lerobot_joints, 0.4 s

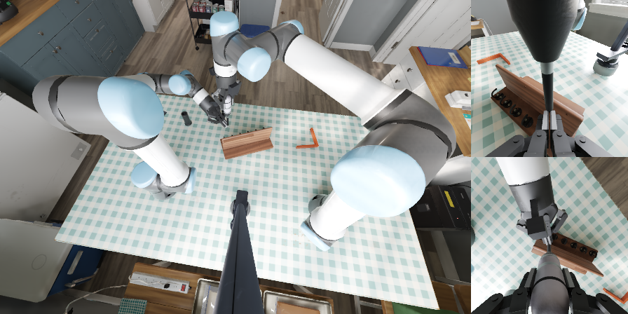R joints 46 16 74 90 90 -1, 384 117 335, 0 2 -100, 74 -68 -1, 35. L joints -4 3 121 84 46 40, 395 142 173, -41 -72 -56, -87 50 -1, 2. Camera -100 9 842, 42 6 -91, 15 -99 0
{"right_j1.pos": 46.4, "right_j2.pos": 16.0, "right_j3.pos": 73.6, "right_j4.pos": 90.3, "right_j5.pos": 89.8, "right_j6.pos": -1.0, "right_grip.pos": 41, "left_j1.pos": -3.9, "left_j2.pos": 3.1, "left_j3.pos": 120.7, "left_j4.pos": 84.2, "left_j5.pos": 46.3, "left_j6.pos": 39.5, "left_grip.pos": 2}

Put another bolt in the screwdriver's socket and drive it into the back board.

{"right_j1.pos": 46.7, "right_j2.pos": 15.9, "right_j3.pos": 73.9, "right_j4.pos": 90.9, "right_j5.pos": 90.4, "right_j6.pos": 1.1, "right_grip.pos": 31, "left_j1.pos": -3.9, "left_j2.pos": 3.1, "left_j3.pos": 120.6, "left_j4.pos": 84.0, "left_j5.pos": 46.3, "left_j6.pos": 39.4, "left_grip.pos": 0}
